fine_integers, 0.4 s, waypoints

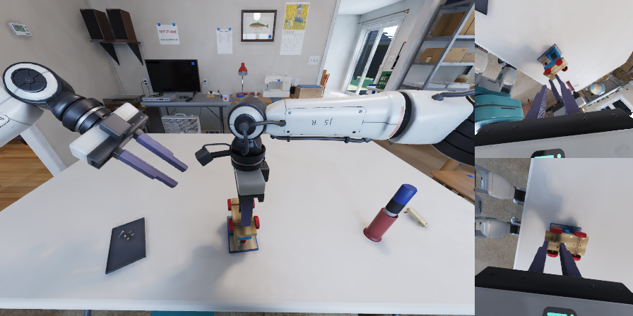R 424 -19 144, 0 0 -100, 99 11 0, 29. L 442 139 265, -1 -71 -70, 90 -32 31, 33. Base. Camera 159 0 492, 84 0 -54, 0 -100 0
42438,-1908,14412,-20944,-23402,-11,2939,44151,13877,26523,20560,12742,-5426,3338,0,0,0

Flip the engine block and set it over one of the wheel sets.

42452,-1926,13604,-20940,-23380,-39,1954,44148,13888,26520,20556,12745,-5427,3338,-13,0,2
